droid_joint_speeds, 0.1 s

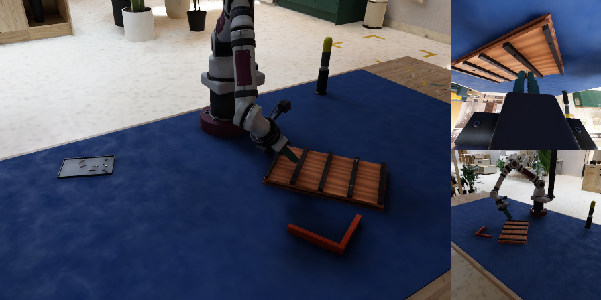R joints 24 48 100 19 76 12, 364 -8 72, -7 68 -73, -100 -7 3, 6. Camera 1036 -634 653, -72 45 -53, 52 85 1

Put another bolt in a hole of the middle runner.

[-0.45, 0.14, 0.05, 0.42, 0.06, -0.10, 1.00]
